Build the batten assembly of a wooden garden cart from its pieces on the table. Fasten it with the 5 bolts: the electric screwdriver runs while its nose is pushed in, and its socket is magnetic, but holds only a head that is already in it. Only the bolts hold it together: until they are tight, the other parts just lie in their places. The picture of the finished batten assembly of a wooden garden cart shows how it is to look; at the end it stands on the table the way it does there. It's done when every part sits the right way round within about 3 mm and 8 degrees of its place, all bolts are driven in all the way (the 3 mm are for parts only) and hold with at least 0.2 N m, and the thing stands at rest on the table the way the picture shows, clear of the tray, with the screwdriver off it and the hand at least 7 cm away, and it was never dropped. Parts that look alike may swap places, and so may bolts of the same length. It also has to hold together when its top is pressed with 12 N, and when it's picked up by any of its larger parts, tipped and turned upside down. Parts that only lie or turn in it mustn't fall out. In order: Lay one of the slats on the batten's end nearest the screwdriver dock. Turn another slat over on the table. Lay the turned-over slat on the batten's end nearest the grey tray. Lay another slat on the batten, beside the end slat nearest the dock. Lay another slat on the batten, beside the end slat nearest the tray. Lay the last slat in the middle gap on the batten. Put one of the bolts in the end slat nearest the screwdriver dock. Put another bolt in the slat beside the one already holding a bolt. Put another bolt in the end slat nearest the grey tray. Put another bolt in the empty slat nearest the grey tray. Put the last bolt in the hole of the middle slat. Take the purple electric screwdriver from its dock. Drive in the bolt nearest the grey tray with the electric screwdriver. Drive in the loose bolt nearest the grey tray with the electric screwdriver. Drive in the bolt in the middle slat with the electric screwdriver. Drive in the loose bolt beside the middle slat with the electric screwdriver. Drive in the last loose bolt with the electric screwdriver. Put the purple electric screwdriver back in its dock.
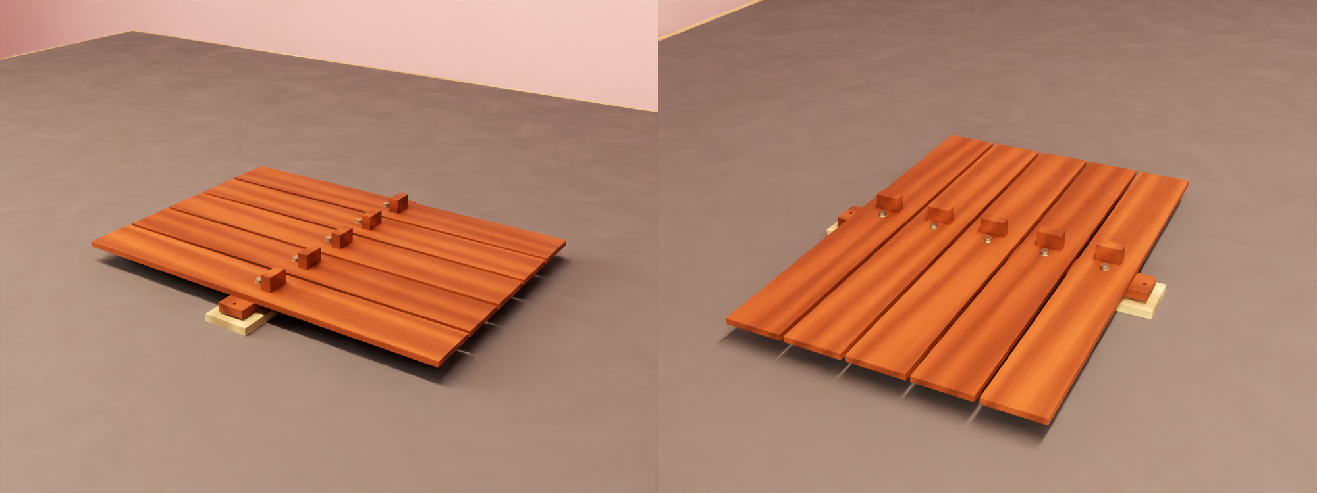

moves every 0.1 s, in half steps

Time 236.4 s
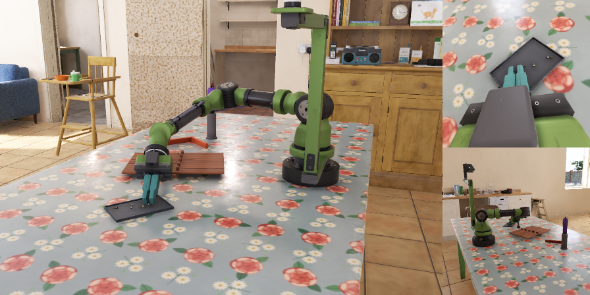C515 R456602496497556417400500504007e507549600

R500504500501500498505
hold
hold
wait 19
R502490501
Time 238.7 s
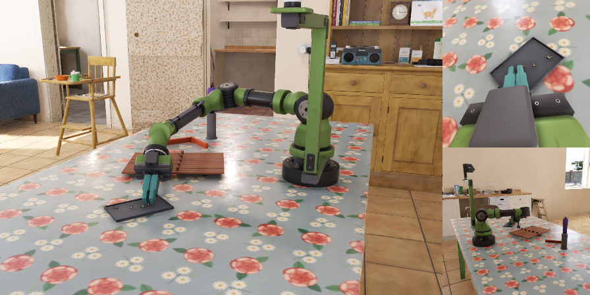C515 R455602496497556417400501504006e507550600

R503470503502500501500
R500452515506506500500
R499450531511514497500
R503462562523528495500
